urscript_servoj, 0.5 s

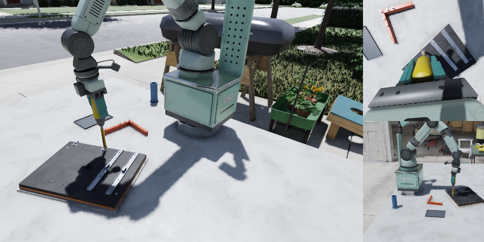R joints 12 36 -3 113 2 40 -7, 401 -135 179, -14 2 -99, 16 99 0, 39. Camera 778 489 527, -70 -53 -48, -61 79 3
servoj([0.2075, 0.6204, -0.0547, 1.9668, 0.0305, 0.6913, -0.1208])
rq_move(148)

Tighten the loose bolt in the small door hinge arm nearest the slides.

servoj([0.2073, 0.6270, -0.0534, 1.9648, 0.0320, 0.6866, -0.1205])
rq_move(175)
